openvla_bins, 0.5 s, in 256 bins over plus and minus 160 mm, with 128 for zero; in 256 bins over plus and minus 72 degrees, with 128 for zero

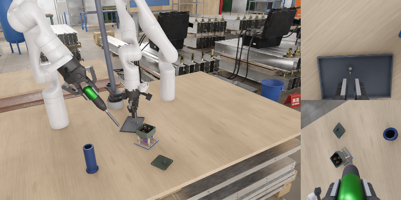R -222 -30 816, 51 74 44, -84 54 7, 32. L -82 68 1130, 3 90 43, -23 42 -88, 10. Camera 605, -3 -90 -43

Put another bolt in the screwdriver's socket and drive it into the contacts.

128 128 128 128 128 128 1 128 132 131 128 130 129 30
